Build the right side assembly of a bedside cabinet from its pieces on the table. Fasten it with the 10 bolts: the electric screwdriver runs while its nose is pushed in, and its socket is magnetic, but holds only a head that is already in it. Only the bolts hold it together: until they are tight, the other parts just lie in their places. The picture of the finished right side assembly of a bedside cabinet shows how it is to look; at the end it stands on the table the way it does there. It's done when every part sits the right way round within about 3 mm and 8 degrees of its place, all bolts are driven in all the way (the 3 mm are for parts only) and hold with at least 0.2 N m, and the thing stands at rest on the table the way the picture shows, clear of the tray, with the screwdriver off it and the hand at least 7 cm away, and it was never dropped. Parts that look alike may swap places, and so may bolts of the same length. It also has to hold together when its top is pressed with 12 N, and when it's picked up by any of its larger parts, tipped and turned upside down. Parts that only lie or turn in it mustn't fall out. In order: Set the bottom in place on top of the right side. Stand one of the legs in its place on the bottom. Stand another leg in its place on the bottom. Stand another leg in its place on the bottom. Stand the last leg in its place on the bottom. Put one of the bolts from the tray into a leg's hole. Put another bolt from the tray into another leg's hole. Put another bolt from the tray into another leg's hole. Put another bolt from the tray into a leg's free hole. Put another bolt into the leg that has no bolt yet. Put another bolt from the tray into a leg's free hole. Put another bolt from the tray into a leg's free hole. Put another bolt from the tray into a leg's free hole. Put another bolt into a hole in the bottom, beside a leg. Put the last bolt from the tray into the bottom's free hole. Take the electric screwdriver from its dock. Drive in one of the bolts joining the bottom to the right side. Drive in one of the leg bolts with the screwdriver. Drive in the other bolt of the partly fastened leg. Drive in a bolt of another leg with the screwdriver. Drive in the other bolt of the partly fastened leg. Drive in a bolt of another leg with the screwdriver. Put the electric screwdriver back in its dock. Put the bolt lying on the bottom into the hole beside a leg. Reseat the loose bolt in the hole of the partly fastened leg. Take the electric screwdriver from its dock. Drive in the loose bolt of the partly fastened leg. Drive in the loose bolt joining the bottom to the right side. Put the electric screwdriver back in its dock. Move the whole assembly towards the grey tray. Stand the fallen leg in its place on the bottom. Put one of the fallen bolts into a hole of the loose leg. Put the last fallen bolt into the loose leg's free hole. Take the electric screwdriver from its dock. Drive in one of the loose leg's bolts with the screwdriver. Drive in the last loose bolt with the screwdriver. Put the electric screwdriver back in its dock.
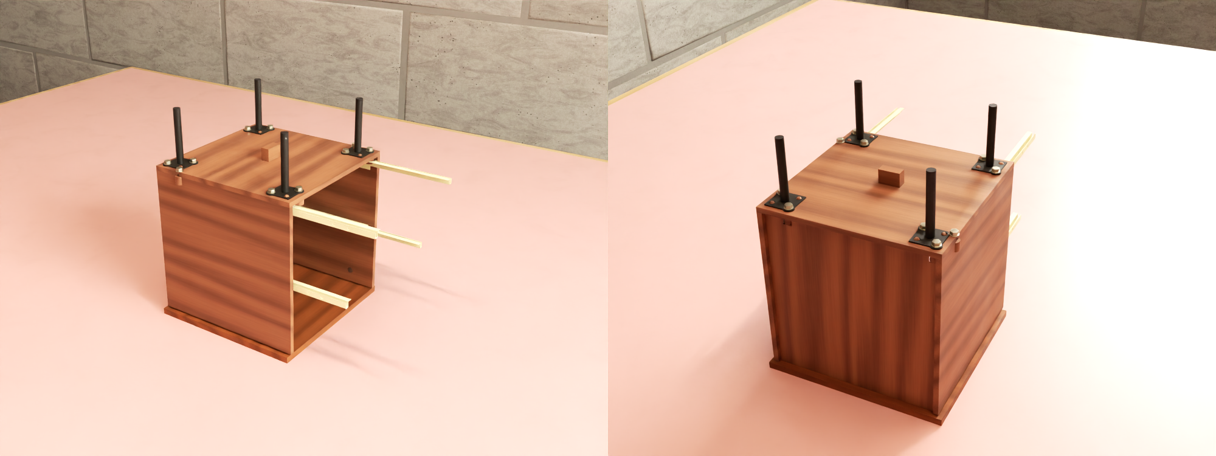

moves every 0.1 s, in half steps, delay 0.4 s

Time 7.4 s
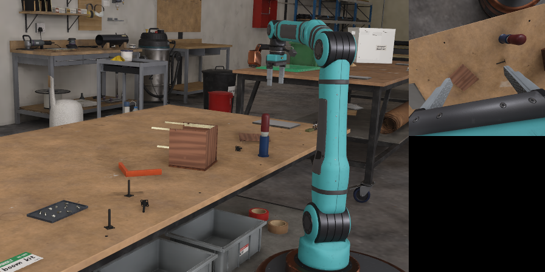C512 R580562840500600501447501415110

R501498498
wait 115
R497506505500500500460
R494522522500500500460
R489544544500500500460
R489568565500500500460
R488582578500500500460
R490586584502500499478
R488584586
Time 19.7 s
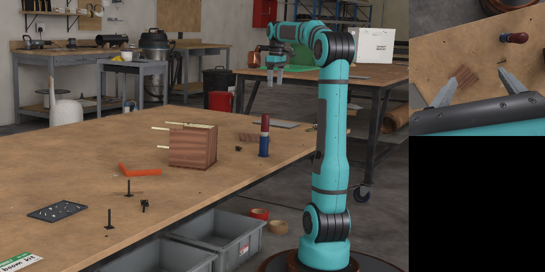C512 R580564842500600501447501415077

R490582586
R486582587
R482582586
R479582582
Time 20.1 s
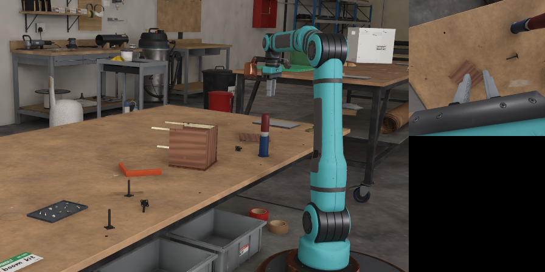C512 R578578856500600500447501415027

R482580579
R488570570
R494554553
R497534534
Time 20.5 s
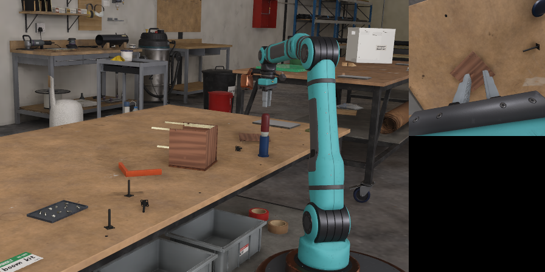C512 R575593872500600501447501415027

hold
R499502504
hold
hold
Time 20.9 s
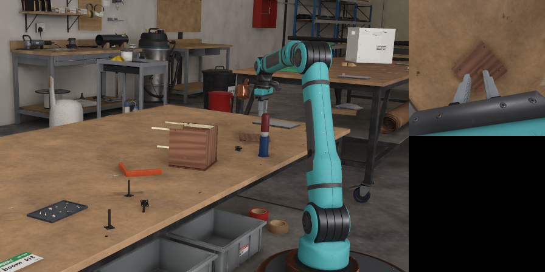C512 R573605884501600501447501415027

hold
hold
hold
hold
hold
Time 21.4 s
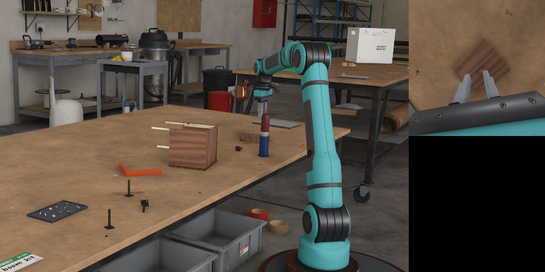C512 R573606885500600501447501415027

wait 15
R499500498501504502500
R498506499501516502500
R494514500500532500500
R487524499500552500500
R484530500500564500500
R482534501500572500500
R482536503500572500500
R482536501502572499500
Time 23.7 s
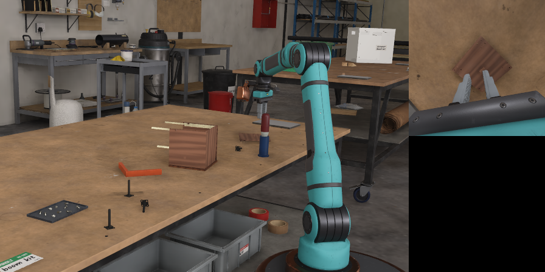C512 R572608885500600501438501422027

R484536500502572499500
R485536498502572499500
R487540499501566502500
R490546501501548502500
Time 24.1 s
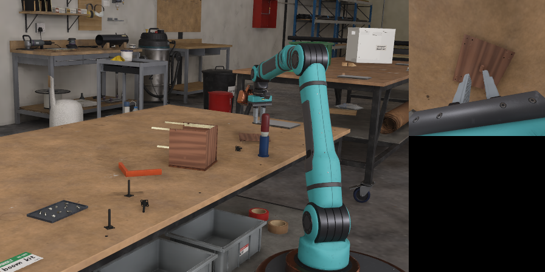C512 R569614886500600501411501454027

R494548500500530500500
R496538499
R498526499
R499514498
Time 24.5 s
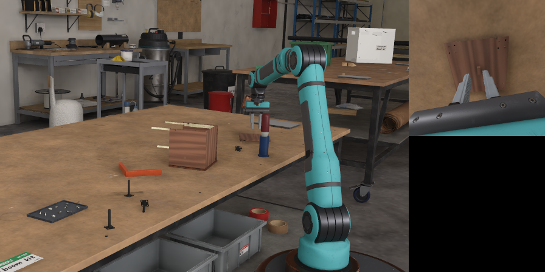C512 R566621886500600501400500494027

R501510498
R501506498
R501504498
hold
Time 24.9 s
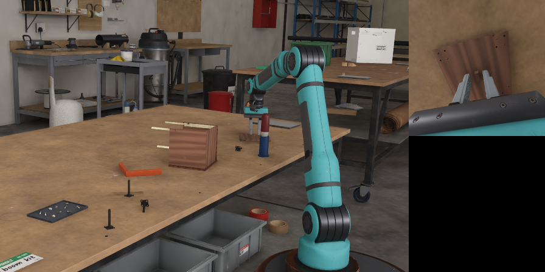C512 R565628887501600501400501504027

R501498498500500500474
hold
hold
hold
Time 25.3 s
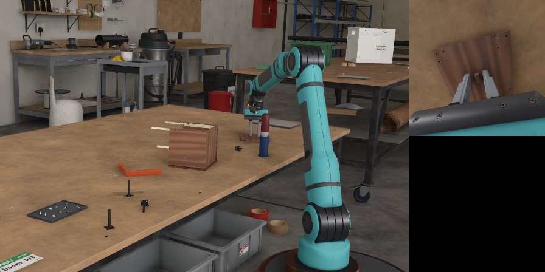C512 R565630886501600501400501503027

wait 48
R499492498
R499472498502500501500
R496446495
R481416482502496506500
R460400467503490510500
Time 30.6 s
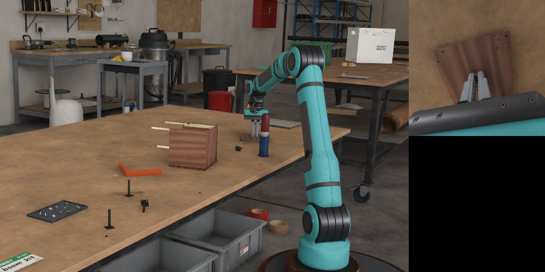C512 R566630886501600501400501503007

R434400454504484515500
R416408442508482521500
R407418434508480523500
R404422431509480525500
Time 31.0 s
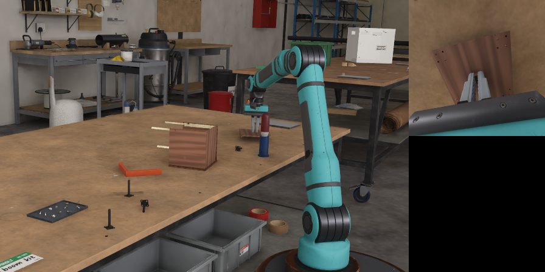C512 R565623886500600502400500503007

R407420432511480524500
R407422434511480524500
R408422436511480524500
R406422436511480524500
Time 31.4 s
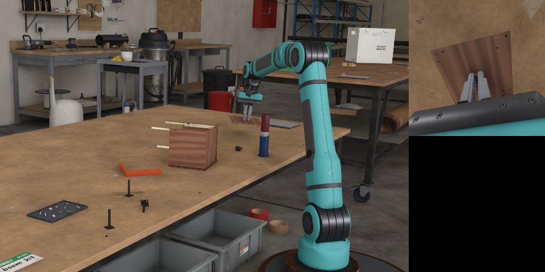C512 R552607877489599505401490493007

R402424436513480524500
R401424434513480524500
R401426434515480523500
R402424436515480523500
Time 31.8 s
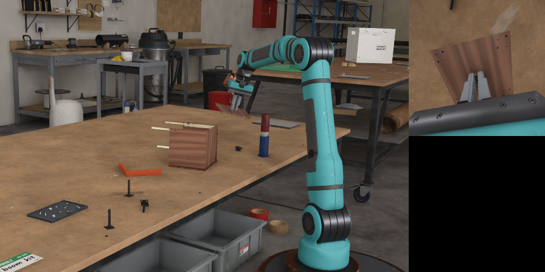C512 R535594866475597509405478480007

R400424438515480523500
R398422439516482522500
R400422438516482522500
R404422437518482522500
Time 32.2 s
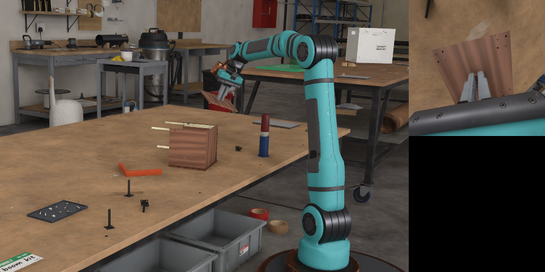C512 R518581856462592513412468466007

R407420434518482522500
R407420432518484522500
R404420431518484522500
R402420429518484522500
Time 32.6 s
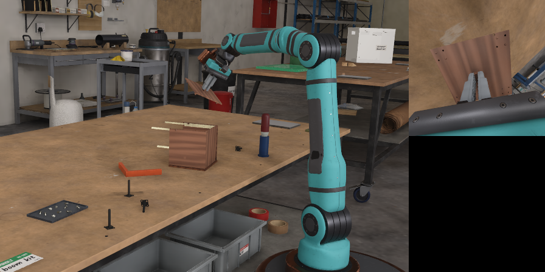C512 R501569845449585516420461453007

R400418430520484521500
R400418430520484521500
R399416434522486521500
R398414437522486521500
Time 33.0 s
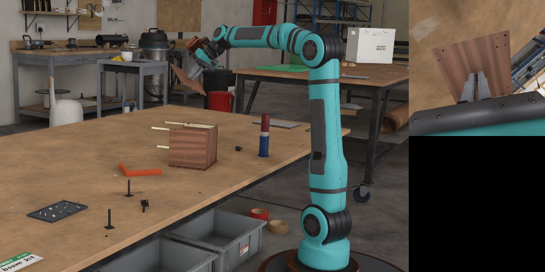C512 R485555835438576519431458441007

R400416438522488521500
R404422437522488521500
R408422436524488520500
R407422434524488520500
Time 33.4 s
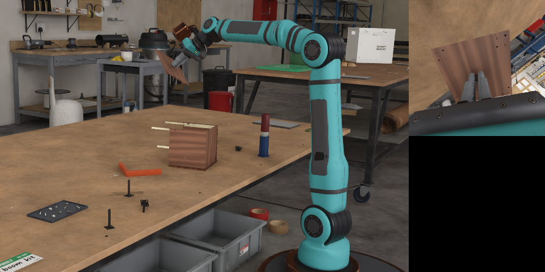C512 R467542823428566522441459430007

R407420434524488520500
R409420433524490520500
R409420432524490520500
R410420429524492520500
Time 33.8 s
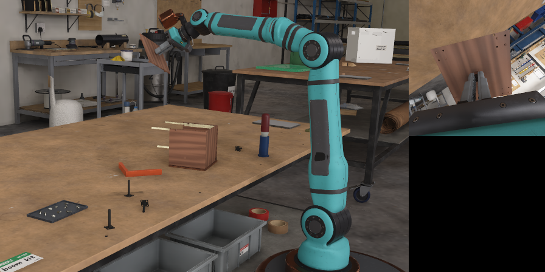C512 R450528813419554524451463421007

R408420428524492520500
R408420428526492520500
R407418426526492520500
R406414428526494520500
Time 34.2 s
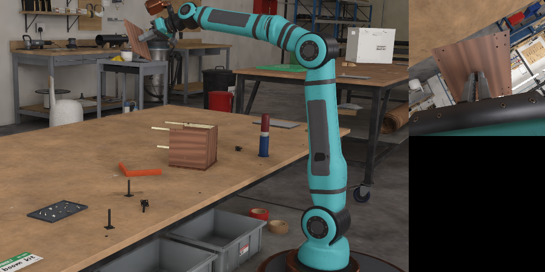C512 R434515802413541526460470413007

R407410432526494520500
R407412438526496520500
R411416439526496520500
R415422438524498520500
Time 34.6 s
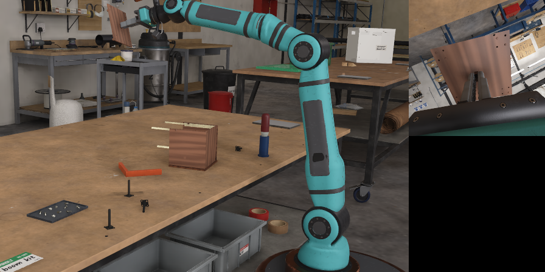C512 R418501789408528527467480408007

R431438446521498517500
R450454460516498512500
R473474478
hold
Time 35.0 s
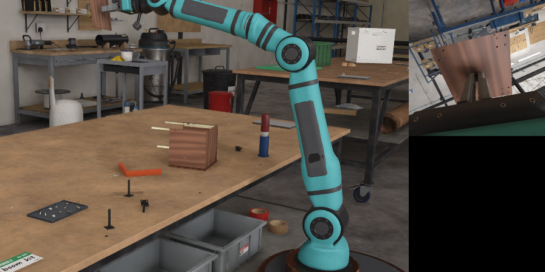C512 R401487778405513528471492405007

R500494500501500502500
hold
hold
hold
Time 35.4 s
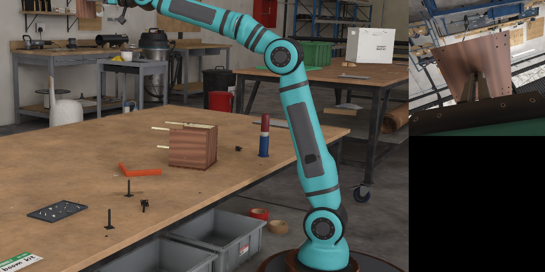C512 R390478771404503528472500404007

R504498499
hold
hold
hold
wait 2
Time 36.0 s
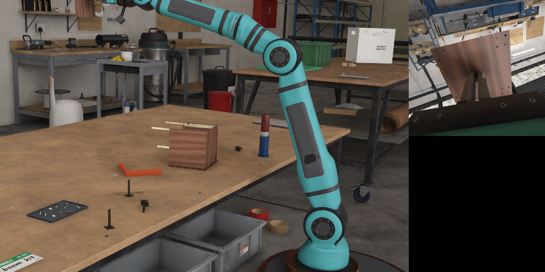C512 R390478771404502528472500404007

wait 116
R516512498493500496500
R532532495483502490500
R557560495469502484500
R578578496458506476500
R592594496451508472500
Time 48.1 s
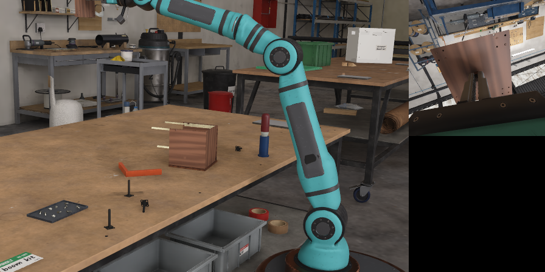C512 R390478771404502528472500404007

R598600494450510470500
R600602496450514470500
R598600496452516468500
R601598497452518468500
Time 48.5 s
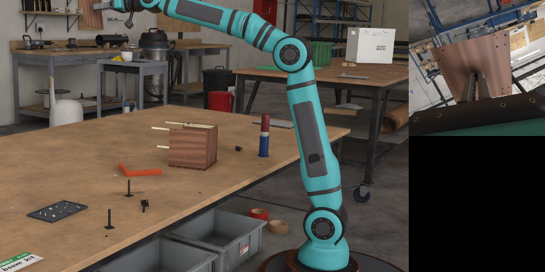C512 R399489770405517528470485406007

R601596497452520468500
R601598499454524467500
R603596497456526466500
R603596497458528466500
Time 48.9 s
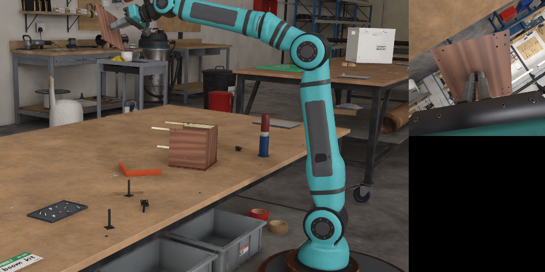C512 R416507769412541526458464417007

R608594493460530467500
R606596492462532467500
R605598490464534466500
R601598489465534464500
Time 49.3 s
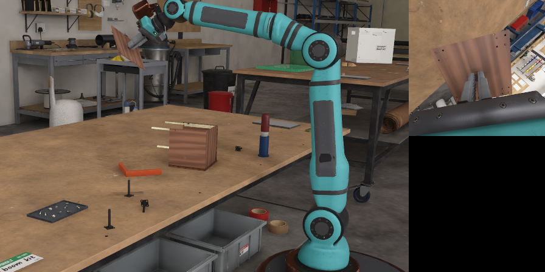C512 R433524768425563523440452436007

R601594489467536463500
R599590492469538463500
R601590497472540464500
R603588499474540464500
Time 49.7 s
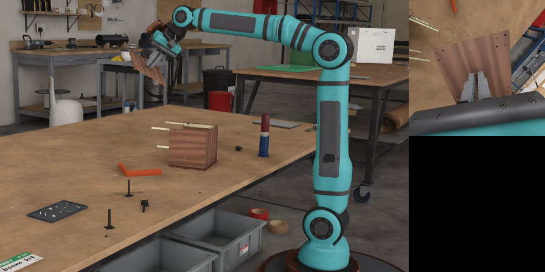C512 R451542767443580519421453461007

R605588496477540463500
R606588494479540462500
R604588493483542461500
R594588493486538464500
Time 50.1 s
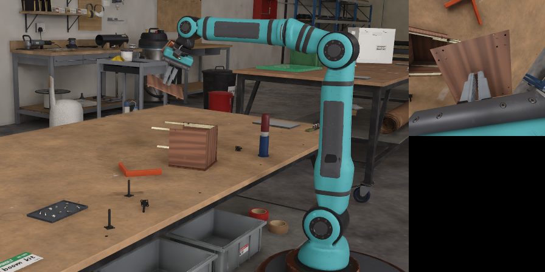C512 R468558765464592513407465489007

R578586496489532468500
R553578496494522477500
R531566498496512486500
R512544497
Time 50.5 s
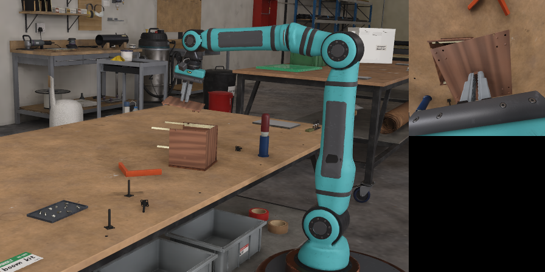C512 R486574764487599506402486516007

hold
hold
hold
hold
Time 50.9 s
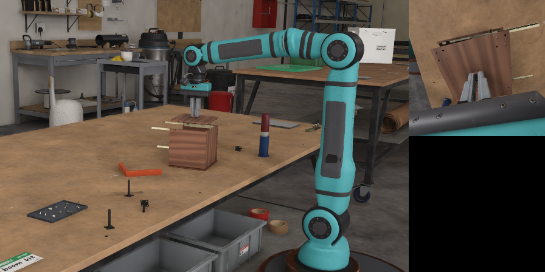C512 R495587764501600503404500529007

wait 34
R503502495500502500500
R502504493
R500506492500504500500
R498506492
R495506491
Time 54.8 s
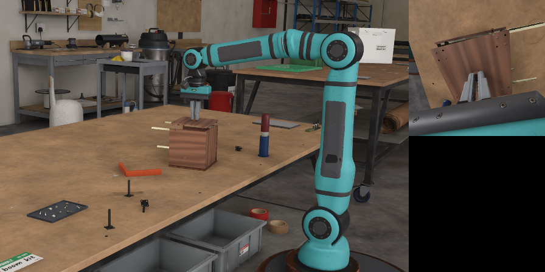C512 R495589763501600503404500529007

R498506492500502500500
R500506494
R501508498
R502508499
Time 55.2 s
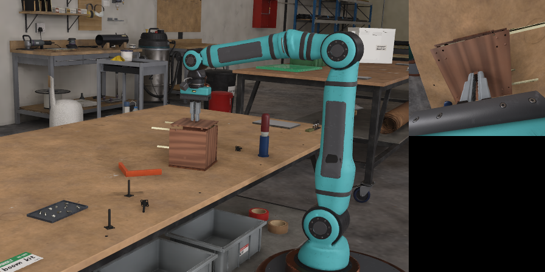C512 R495590762501600503405500530007

R502506499
R501506498
R501508498500500500500
R501496498
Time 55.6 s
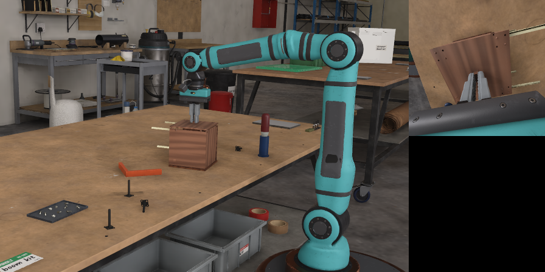C512 R494592761501600503405500531007

hold
hold
hold
R502496499
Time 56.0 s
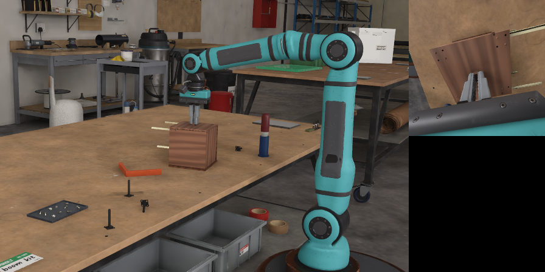C512 R494593761501600503405500531007

hold
hold
hold
hold
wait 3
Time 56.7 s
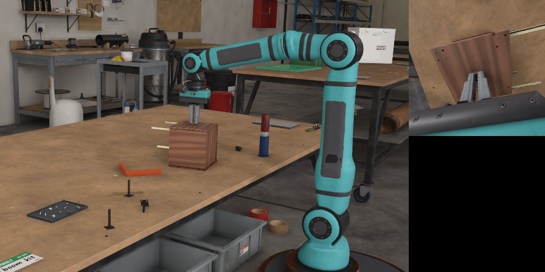C512 R494593761501600503405500531007

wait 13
R499498498
R499500498500498500500
hold
R499502496
R501502496498502501500
hold
R504500499
R504500499
R504500501500498500500
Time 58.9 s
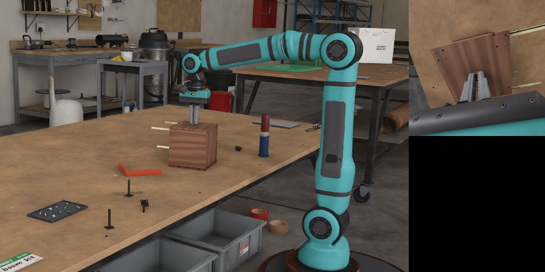C512 R494593761501600503405500531007

R502500501
hold
R501500502
hold
